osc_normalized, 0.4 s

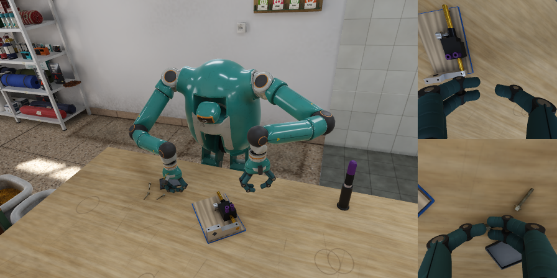R 403 -88 21, -1 0 -100, 10 -100 0, 1, tips 0 -10 129, 12 8 131, -12 8 130. L 439 309 173, 0 0 -100, -50 87 0, 22, tips 0 20 129, 12 -19 131, -12 -19 131. Base. Camera 1220 502 906, -77 -37 -53, -38 92 -9

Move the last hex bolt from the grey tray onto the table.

[0.028, 0.067, -0.092, -0.004, -0.011, 0.090, 1.00, 0.000, 0.000, 0.000, 0.000, 0.000, 0.000, 0.000, 0.000, 0.000, 0.000, 0.000, 0.000, 0.000, 0.000, 0.000, 0.65, 0.000, 0.000, 0.000, 0.000, 0.000, 0.000, 0.000, 0.000, 0.000, 0.000, 0.000, 0.000]
